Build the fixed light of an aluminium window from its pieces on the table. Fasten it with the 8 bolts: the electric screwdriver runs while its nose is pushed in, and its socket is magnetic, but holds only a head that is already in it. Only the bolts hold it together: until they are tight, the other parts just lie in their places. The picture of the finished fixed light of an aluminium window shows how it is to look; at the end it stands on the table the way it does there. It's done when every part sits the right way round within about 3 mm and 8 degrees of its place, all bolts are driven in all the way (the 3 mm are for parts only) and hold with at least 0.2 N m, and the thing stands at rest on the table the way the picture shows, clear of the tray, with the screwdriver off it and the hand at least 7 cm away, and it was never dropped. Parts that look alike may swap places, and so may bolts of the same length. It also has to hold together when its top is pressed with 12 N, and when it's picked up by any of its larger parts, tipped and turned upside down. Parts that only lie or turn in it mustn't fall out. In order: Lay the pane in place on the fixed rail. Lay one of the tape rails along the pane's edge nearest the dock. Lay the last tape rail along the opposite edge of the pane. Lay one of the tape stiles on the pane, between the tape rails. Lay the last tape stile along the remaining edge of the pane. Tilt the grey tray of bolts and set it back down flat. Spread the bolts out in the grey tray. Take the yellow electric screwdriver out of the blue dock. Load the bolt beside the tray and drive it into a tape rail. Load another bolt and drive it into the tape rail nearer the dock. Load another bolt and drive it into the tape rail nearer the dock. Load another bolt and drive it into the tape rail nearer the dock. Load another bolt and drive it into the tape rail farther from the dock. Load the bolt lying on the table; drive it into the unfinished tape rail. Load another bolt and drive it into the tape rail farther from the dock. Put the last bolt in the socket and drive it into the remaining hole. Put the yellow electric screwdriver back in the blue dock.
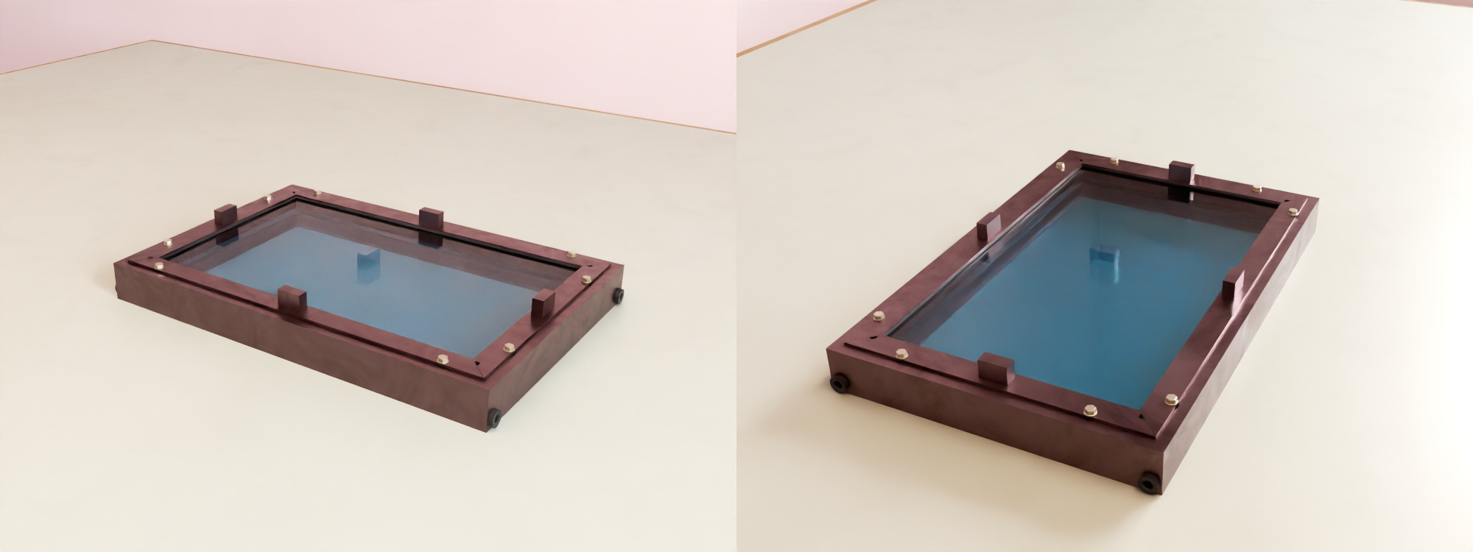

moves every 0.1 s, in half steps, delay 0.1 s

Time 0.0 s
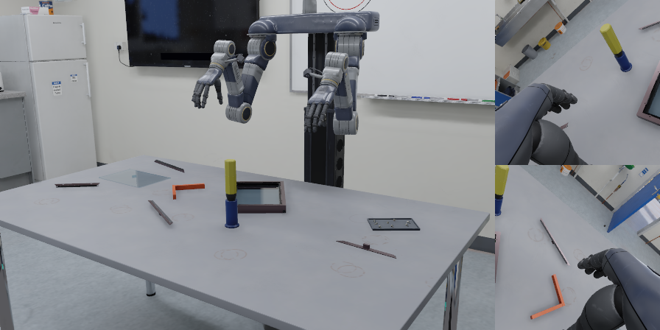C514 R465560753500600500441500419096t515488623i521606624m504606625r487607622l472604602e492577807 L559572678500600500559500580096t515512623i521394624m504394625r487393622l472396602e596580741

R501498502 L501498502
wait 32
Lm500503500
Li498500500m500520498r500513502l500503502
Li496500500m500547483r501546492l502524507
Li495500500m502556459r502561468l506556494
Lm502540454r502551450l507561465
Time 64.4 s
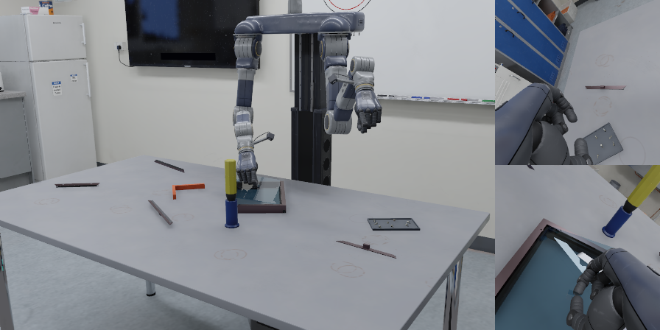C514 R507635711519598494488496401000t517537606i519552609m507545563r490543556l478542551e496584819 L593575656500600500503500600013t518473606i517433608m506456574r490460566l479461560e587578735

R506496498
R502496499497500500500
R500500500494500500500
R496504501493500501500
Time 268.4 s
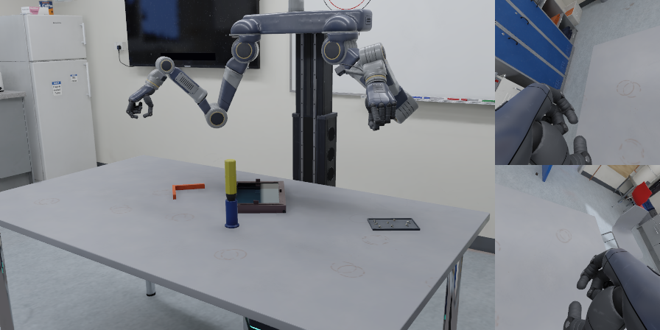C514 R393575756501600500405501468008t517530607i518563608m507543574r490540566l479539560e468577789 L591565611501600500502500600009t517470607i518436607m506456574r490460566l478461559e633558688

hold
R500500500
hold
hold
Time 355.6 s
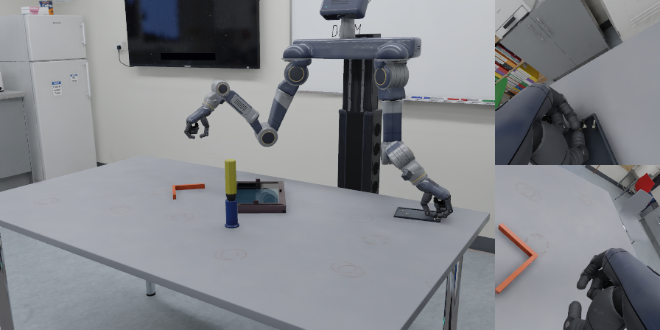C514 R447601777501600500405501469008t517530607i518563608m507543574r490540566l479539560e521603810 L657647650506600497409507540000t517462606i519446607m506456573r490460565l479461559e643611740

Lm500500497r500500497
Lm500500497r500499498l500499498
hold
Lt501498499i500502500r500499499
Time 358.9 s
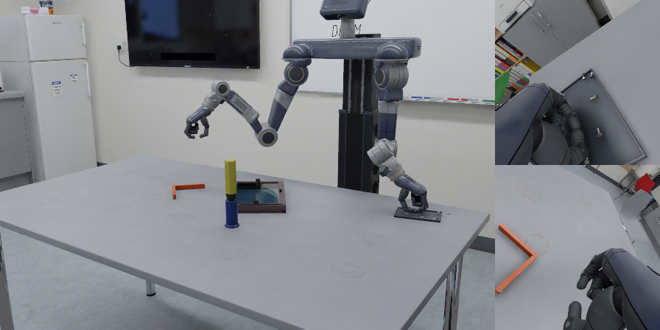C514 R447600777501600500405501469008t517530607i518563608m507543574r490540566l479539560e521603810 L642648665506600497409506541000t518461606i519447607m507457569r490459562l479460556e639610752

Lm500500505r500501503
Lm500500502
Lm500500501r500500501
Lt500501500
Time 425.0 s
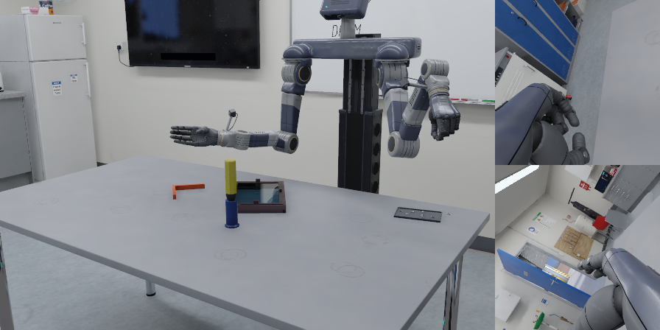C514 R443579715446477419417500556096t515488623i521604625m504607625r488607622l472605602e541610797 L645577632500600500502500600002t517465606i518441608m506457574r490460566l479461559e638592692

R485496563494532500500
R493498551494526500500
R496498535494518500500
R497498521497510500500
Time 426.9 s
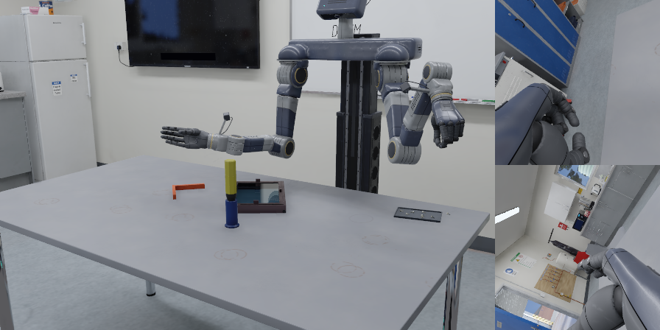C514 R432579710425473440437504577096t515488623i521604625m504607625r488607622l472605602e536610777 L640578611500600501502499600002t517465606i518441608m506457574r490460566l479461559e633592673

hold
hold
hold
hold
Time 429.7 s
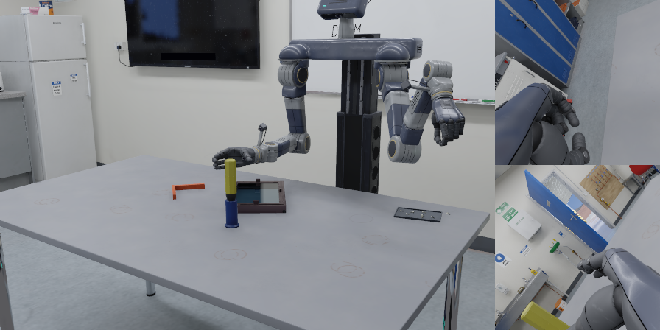C514 R487600677489500401401493511096t515488623i521604625m504607625r488607622l472605602e554611793 L641577613500600500502500600002t517465606i518441608m506457574r490460566l479461559e633592674

R498512488
hold
R500500503
hold
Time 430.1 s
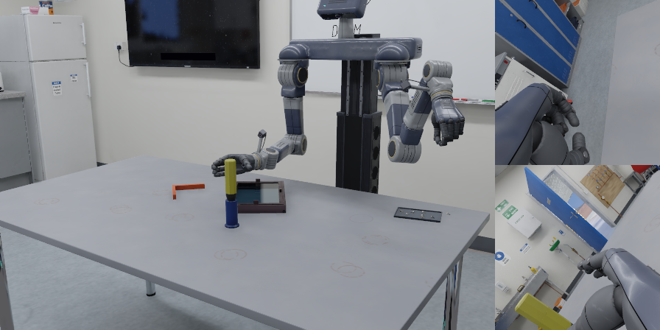C514 R487604673489500401401493511096t515488623i521604625m504607625r488607622l472605602e551611791 L641577613500600500502500600002t517465606i518441608m506457574r490460566l479461559e633592674

hold
hold
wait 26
R499500493
R499500477
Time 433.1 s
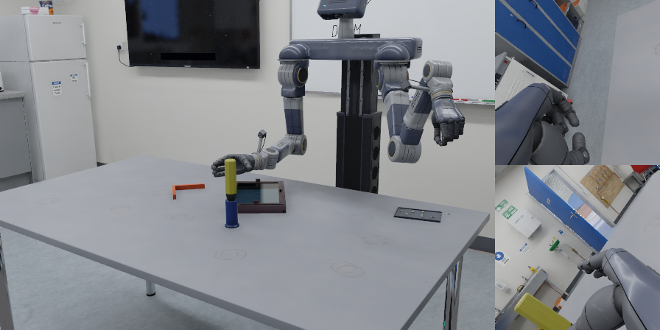C514 R487604673489500401401493511096t515488623i521604625m504607625r488607622l472605602e551611791 L641577613500600500502500600002t517465606i518441608m506457574r490460566l479461559e633592674

R501500455
R500502435
R500504422
R497504419
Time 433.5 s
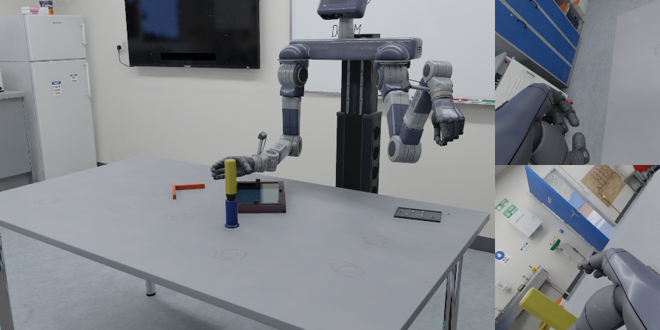C514 R487605664489500401401493511096t515488623i521604625m504607625r488607622l472605602e544611784 L641577613500600500502500600002t517465606i518441608m506457574r490460566l479461559e633592674

R497500424
R497498440
R496498451
R494498453
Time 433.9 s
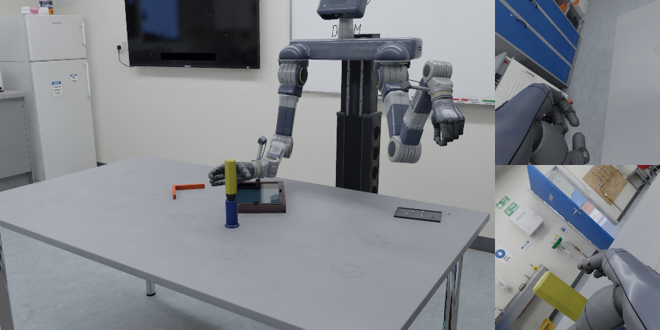C514 R486605647489500401401493511096t515488623i521604625m504607625r488607622l472605602e535608769 L641577613500600500502500600002t517465606i518441608m506457574r490460566l479461559e633593674

R496498454
R496498461
R497498471
R499500480
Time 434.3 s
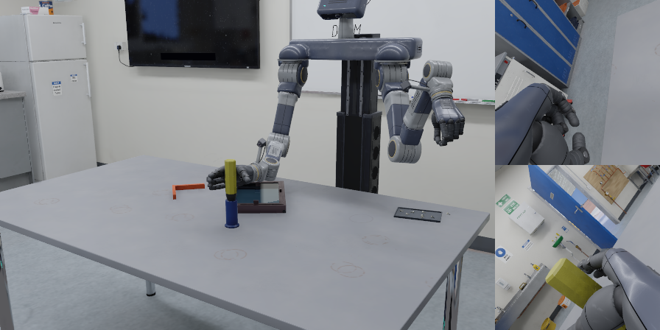C514 R485605636489500401401493511096t515488623i521604625m504607625r488607622l472605602e531604758 L641577613500600500502500600002t517465606i518441608m506457574r490460566l479461559e633593674

R497500487
R498498488
R498498491
hold
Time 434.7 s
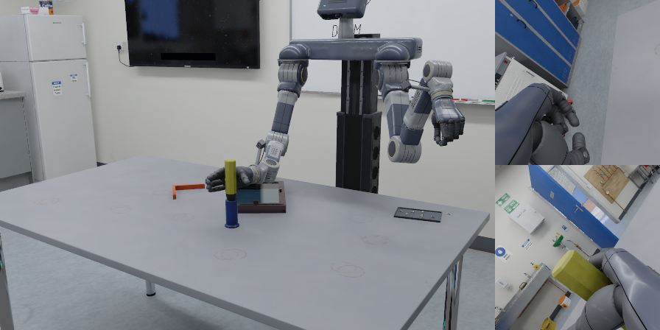C514 R485605632489500401401493511096t515488623i521604625m504607625r488607622l472605602e530602755 L641577613500600500502500600002t517465606i518441608m506457574r490460566l479461559e633593674

hold
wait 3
Ri500501500
Rt503509503i500482503m500492501r500498500
Rt510530504i500448491m500467495r500476501l501491504
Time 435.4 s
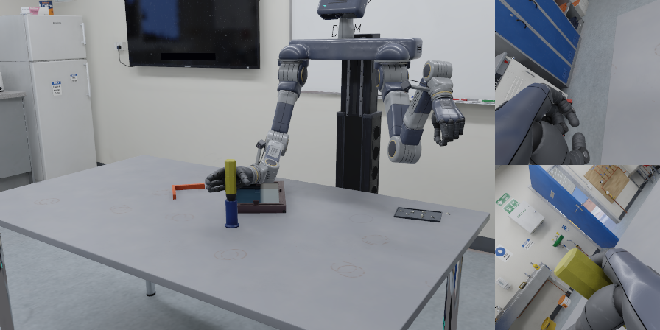C514 R484605632489500401401493511096t515488623i521604625m504607625r488607622l472605602e530602754 L641577613500600500502500600002t517465606i518441608m506457574r490460566l479461559e633592674

Rt514556495i499435462m501437466r501440482l503460506
Rt514561482i500459440m501444443r503433450l506435484
Rt509546480i500489449r503458441l505443454
Rt504521485i500504477m500495473r502489456l502472448
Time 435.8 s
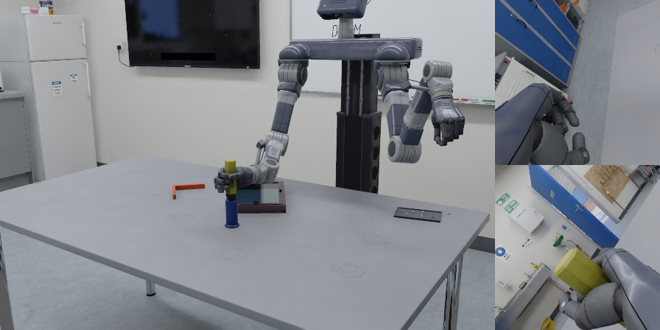C514 R484605632489500401401493511000t531547617i520538580m505541583r490539589l478551600e530602755 L641577613500600500502500600002t517465606i518441608m506457574r490460566l479461559e633592674

Rt503513488i500506487m500501483r500502479l501496468
Rt502510490i500506487m500502486r500504483l501504480
Rt500509491i501507487m501503485r500505483l500505480
Rt500507494i501508487m501504485r500506482l501507478
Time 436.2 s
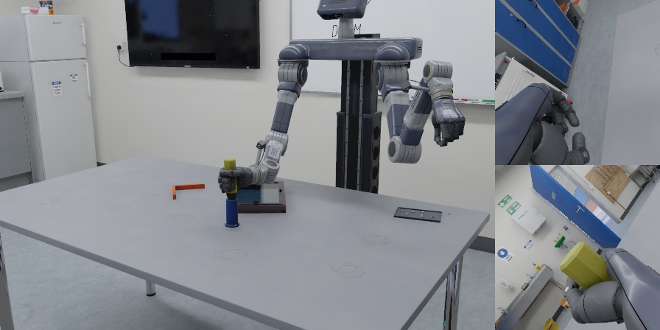C514 R484605631489498401401493511000t534561604i520537573m505537574r490533572l477533572e529601754 L641577613500600500502500600002t517465606i518441608m506457574r490460566l479461559e633593674

R499500506503500500500i501509486m501506486r499508482l500509477
R497496500503500503500m500507485r499509481l501508478
R496492495503500503500i501510485m500507484r499510482l501508478
R496486495503500503500m500508483r499510480
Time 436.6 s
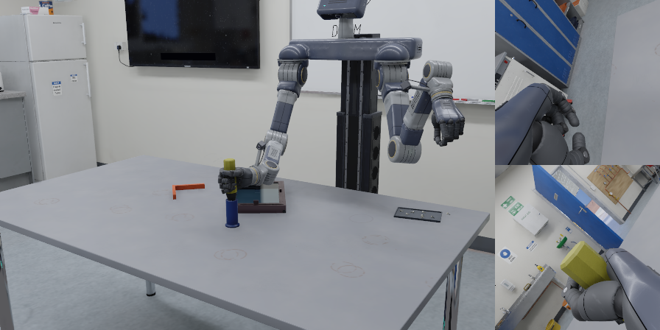C514 R484604630490497401401492511000t534561603i520537573m505537574r490532571l478532571e528601753 L641577613500600500502500600002t517465606i518441608m506457574r490460566l479461559e633593674

R495478494501500504500t501508496r499510481l501508477
R494468490499500506500i501510485m500508483r500510479e487488487
R495452491t500509496m501508482r500510480l501509477
R497438497t500510495i501510484r500510479l501510477
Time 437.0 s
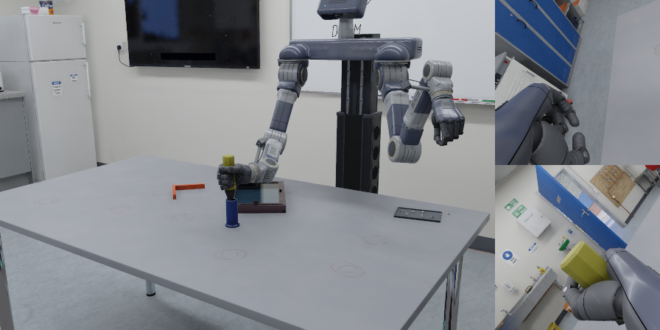C514 R483600629489497401401489511000t535561603i520537572m505537573r491532571l478531570e527599751 L641577613500600500502500600002t517465606i518441608m506457574r490460566l479461559e633593674

R500428500t499511494l501510475
R500426500i501509484m500508481l501510476
R501426502t499512493l501510475
R500428503t499512493r499511479
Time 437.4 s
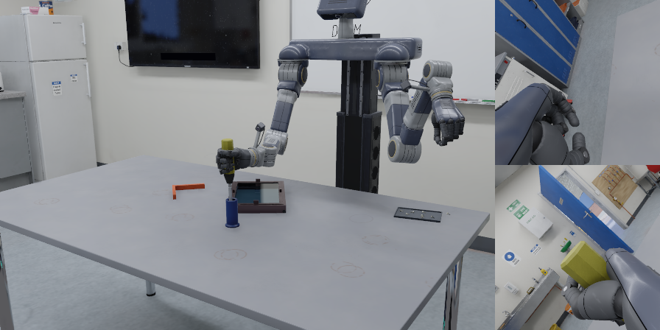C514 R483586628489498401401489511000t535562604i520536572m506536573r491531570l479531570e528600751 L641577613500600500502500600002t517465606i518441608m506457574r490460566l479461559e633593674

R501438502i501509483m500508481l501511474
R500454503m500508480r499511478l501511475
R500470503t499513492e492494494
R500484503r499511478
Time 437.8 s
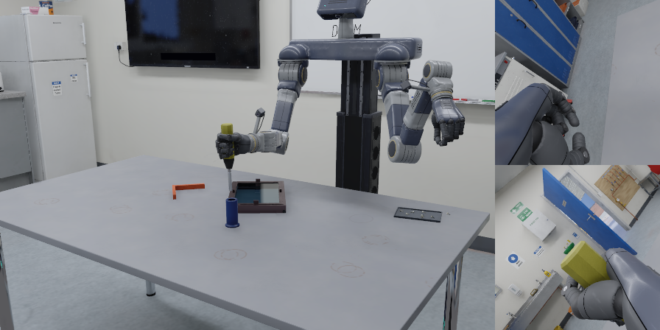C514 R483575628490497401401489510000t535562604i520536572m505536572r491531570l479530569e529599749 L641577613500600500502500600002t517465606i518441608m506457574r490460566l479461559e633593674

Rm500508480
Rr499511477
Rt498513491m500508479
Ri500509483
Ri500509482
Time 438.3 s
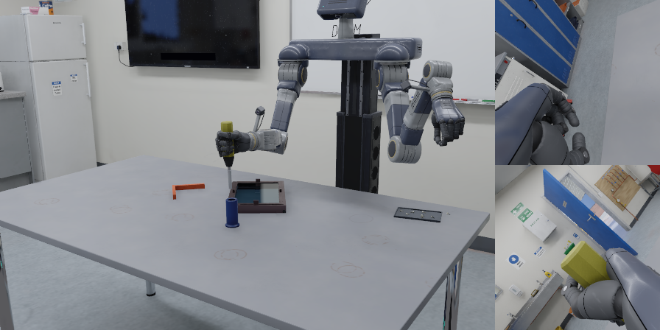C514 R483574628490496401401488511000t535562604i520536572m505535572r491530569l479530569e528599749 L641577613500600500502500600002t517465606i518441608m506457574r490460566l479461559e633593674

B493498500
B479493499
Rr499511477 B465488499
B459485499
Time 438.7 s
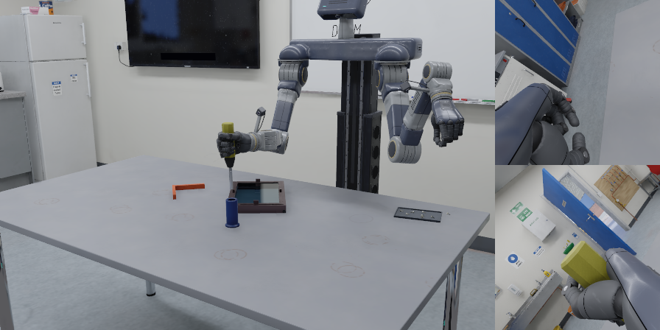C514 R485575635490497401401489511000t535562604i520536572m505535572r491530569l479530569e531599758 L643578620500600501502499600002t517465606i518441608m506457574r490460566l479461559e636593682

Rt499512492 B461486499
Ri501509482 B471490499
R495508488504500499500t498512493
R497508484
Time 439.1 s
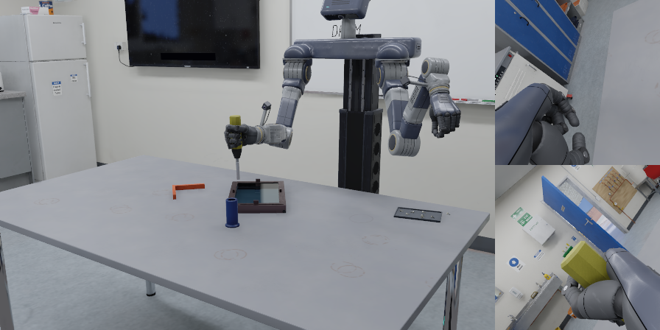C514 R489573651489496401401489511000t535562603i520536571m505535572r491530569l479530569e535599770 L647576636500600499502501600002t517465606i518441608m506457574r490460566l479461559e639593695

Rl500511475
Rm501508479
Ri501509481
hold
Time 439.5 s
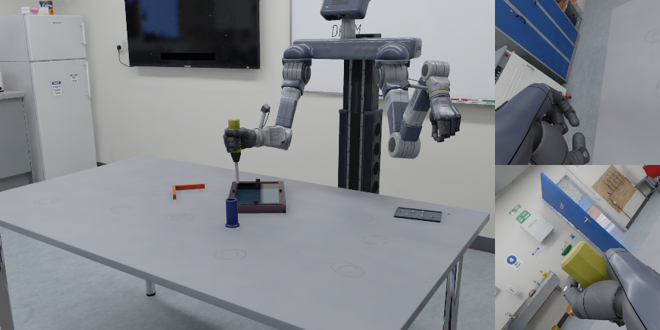C514 R489574648489497401401489511000t535562604i520536571m506535572r491530569l479530569e535599770 L646578633500600500502500600002t517465606i518441608m506457574r490460566l479461559e639593694

hold
Rt499512492l499511475
Ri500509481
hold
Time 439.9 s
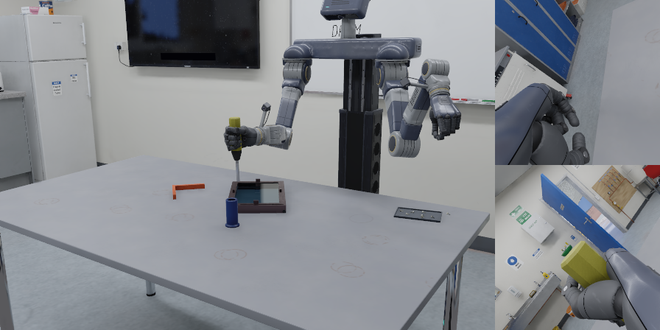C514 R489574649489497401401489511000t535562604i520536571m506535572r491530569l479530569e535599770 L646577633500600500502500600002t517465606i518441608m506457574r490460566l479461559e639593694

Rm500508478
hold
hold
Rt498512493
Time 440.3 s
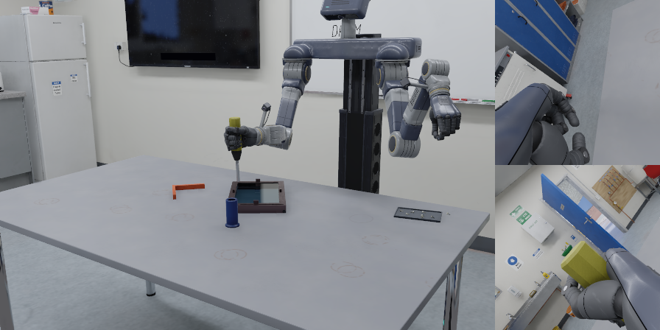C514 R489574649489497401401489511000t535562604i520536571m506534572r491530569l478529569e535599770 L646577633500600500502500600002t517465606i518441608m506457574r490460566l479461559e639593694

Rm500509479
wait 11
Ri501509480
hold
hold
Rr500512477
hold
hold
hold
Rr499512477
hold
hold
hold
hold
Rt498513492
R508494504 L499506508
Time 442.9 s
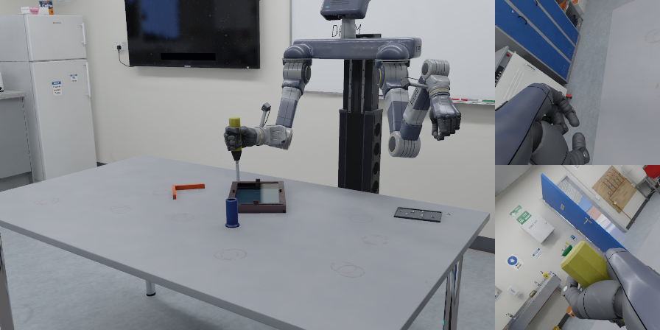C514 R489574649489497401401489511000t535562604i520536571m505534572r491530569l478529569e535599770 L646577633500600500502500600002t517465606i518441608m506457574r490460566l479461559e639593694

R525488505m500509480 L494518518500504500500
R549482506502496499500 L490536529500508500500
R570474506 L487552540500510500500
R586470506501494502500t498513491 L482566550500512500500
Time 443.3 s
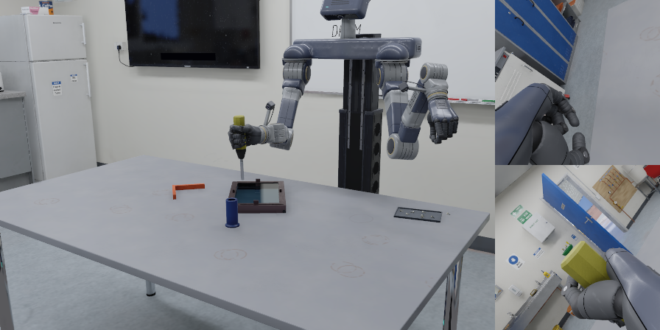C514 R496571649491497400401489509000t535562605i520536571m505535572r491530569l478529569e538600770 L645584637500600500506500600002t517465606i518441608m506457574r490460566l479461559e638599702

R595468507501494502500 L480574554498512501500
R596472508500492500500i500509480 L478578555498512501500
R597478510499490498500 L477580556500514500500
R596482511499488496500 L471578556501514504500
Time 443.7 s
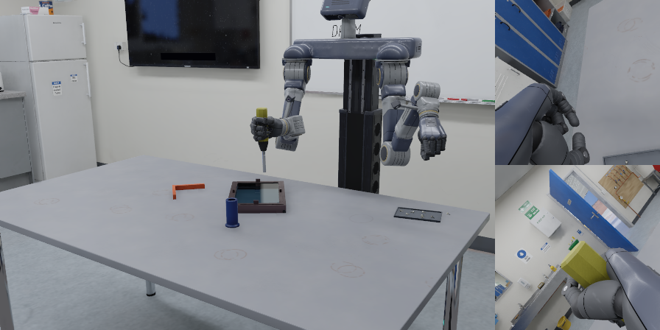C514 R515566650495497400401489505000t535562604i520536571m505534572r491530569l478529569e542601771 L641598647500600500514500599002t517465606i518441608m506457574r490460566l479461559e638607718

R596484511498484494500 L463574555502512512500
R596488511496482495500 L453566553504512520500
R595494514495480494500 L442556549507510530500
R592498516495478494500e506508513 L431540540511508541500
